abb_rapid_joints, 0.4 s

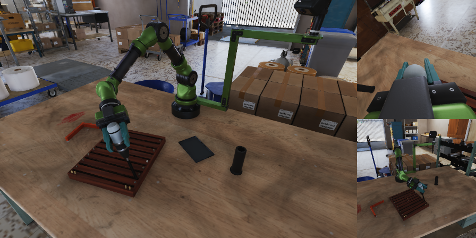R joints 12 34 4 92 64 60 -118, 578 78 203, 55 71 -44, 70 -68 -21, 41. Camera 871 459 586, -72 -42 -54, -51 86 1
MoveAbsJ [12.1,34.0,3.7,91.8,64.4,60.0,-118.4], vmax, fine, tool0;
g_MoveTo 41.3;

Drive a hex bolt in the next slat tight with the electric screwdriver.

MoveAbsJ [3.1,25.2,1.5,98.1,61.0,45.3,-111.3], vmax, fine, tool0;
g_MoveTo 31.6;
